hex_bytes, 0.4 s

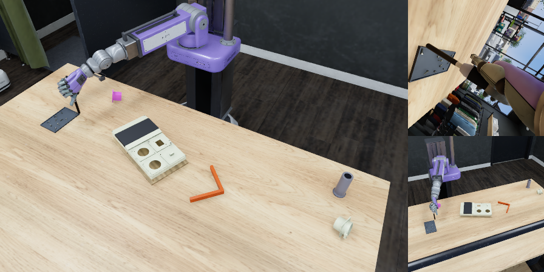R -622 870 1141, -95 32 5, 0 15 -99, 0, tips 66 95 79, 21 42 86, 5 34 80, -11 33 76, -27 37 71. Base. Camera 1021, 1 71 71, 100 -1 0

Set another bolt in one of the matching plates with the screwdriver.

7F07A58F4800800800FFF800800800800800800800800800800800800800800800800800800
